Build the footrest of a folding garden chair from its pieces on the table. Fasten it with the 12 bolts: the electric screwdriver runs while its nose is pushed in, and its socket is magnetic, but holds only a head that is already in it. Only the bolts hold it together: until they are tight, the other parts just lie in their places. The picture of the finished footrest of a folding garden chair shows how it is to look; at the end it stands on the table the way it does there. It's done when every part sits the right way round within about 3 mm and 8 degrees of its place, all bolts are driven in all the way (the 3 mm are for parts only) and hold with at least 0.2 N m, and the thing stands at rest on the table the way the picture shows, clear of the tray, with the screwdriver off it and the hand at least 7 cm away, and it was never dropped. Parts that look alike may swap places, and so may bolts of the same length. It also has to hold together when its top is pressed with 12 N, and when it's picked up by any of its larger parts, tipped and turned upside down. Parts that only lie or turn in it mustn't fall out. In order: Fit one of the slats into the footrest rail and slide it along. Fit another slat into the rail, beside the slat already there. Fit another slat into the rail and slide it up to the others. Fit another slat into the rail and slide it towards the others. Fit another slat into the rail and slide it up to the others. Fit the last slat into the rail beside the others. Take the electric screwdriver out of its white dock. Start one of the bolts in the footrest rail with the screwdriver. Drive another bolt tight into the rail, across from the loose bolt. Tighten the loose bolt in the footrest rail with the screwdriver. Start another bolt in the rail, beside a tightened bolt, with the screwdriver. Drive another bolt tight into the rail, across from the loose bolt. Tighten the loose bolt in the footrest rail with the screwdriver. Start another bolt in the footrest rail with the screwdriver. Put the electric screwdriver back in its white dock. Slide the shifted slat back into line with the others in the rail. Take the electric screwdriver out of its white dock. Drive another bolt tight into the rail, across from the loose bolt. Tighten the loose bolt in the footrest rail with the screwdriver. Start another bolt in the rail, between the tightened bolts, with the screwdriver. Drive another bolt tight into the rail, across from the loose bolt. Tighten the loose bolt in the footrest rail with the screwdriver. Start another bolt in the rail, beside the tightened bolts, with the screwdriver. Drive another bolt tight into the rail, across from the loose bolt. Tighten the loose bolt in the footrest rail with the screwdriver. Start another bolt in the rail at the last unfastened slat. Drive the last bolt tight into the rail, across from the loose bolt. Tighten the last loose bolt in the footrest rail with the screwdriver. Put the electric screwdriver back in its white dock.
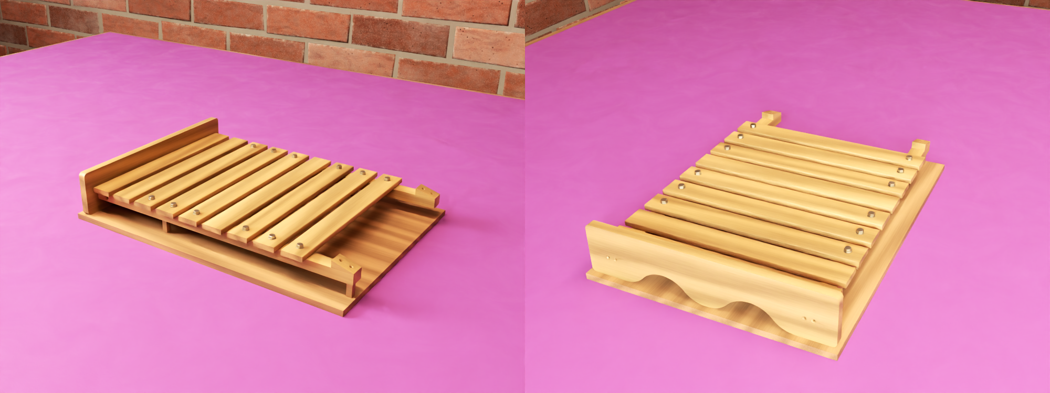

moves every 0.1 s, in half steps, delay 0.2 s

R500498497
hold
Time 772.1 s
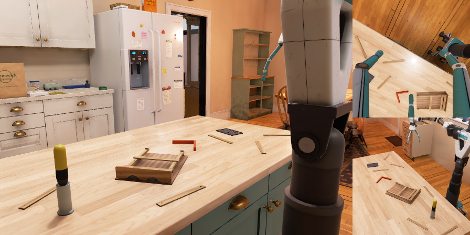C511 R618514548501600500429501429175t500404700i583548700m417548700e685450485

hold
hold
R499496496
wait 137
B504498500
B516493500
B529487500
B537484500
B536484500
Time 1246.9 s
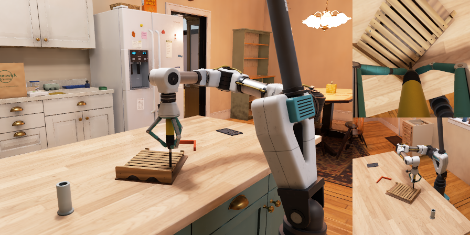C511 R492582506501600501600499493021t500483666i515509666m485507665e556514564

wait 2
Rm524484480
R502498493505500503500
R505498488512500508500
R508498482519500513500i473489481
R511500479520500514500
R513500478522500516500
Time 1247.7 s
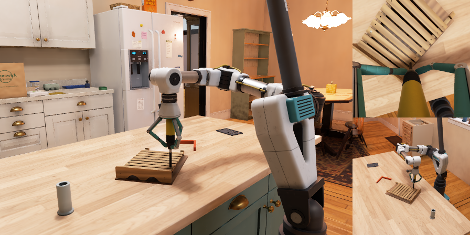C511 R492582505498600507600503493021t500483666i515509666m485508665e555512563

R513502478522500516500
R513504478522500516500
R511504479522500516500
R511506479522500516500
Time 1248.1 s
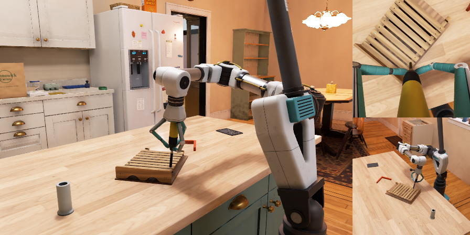C511 R494583503489597520599512494021t500483666i515509666m485507665e554507560

R510506481522500516500
R511506479523500514500
R510506481522500513500m524485480
R508502485516500510500
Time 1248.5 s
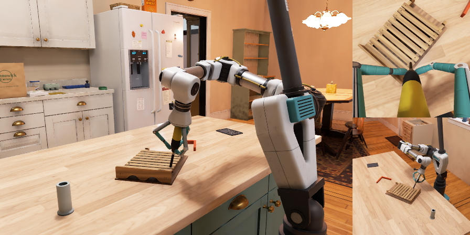C511 R495583501481593530598521496021t500483666i515509666m485507665e551503556

R505496488508500506500
R506488489
R507482486
R511478482i474488481
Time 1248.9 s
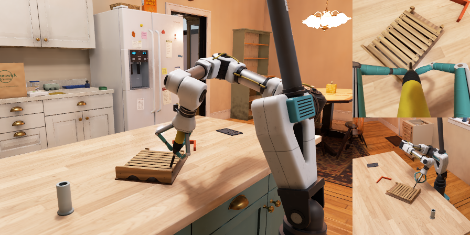C511 R496583500476589539596527498021t500484666i514509666m485507665e548499550

R511478479
R508482482
hold
R502492493
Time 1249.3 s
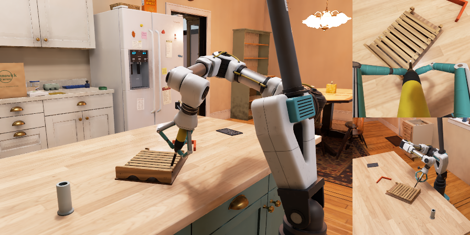C511 R497580497476589539596527498021t500483666i514509666m485507665e547497549

hold
hold
Rm525486480
hold
hold
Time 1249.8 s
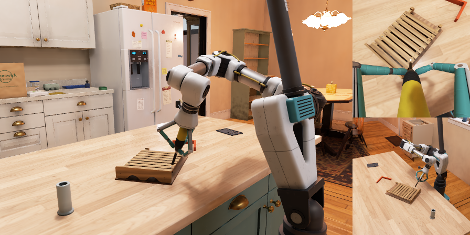C511 R497580497476589539596527498021t500484666i514509666m485508665e547497549

hold
hold
hold
hold
hold
Ri474487481
hold
Rm525486480
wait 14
Rm526487480
hold
hold
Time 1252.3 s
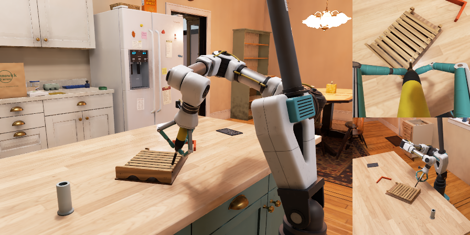C511 R497580497476589539596527498021t500484666i515509666m485508665e547497549

Rm525486480
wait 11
R500488497
R500476497
R502468496
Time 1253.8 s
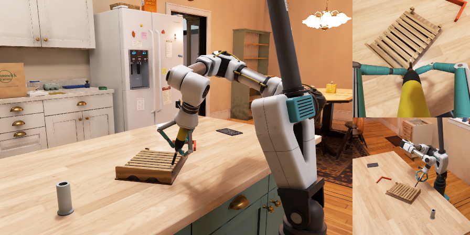C511 R497580497476589539596527498021t500484666i515508666m485508665e547497549

R503466497
R502474499
hold
R500492497
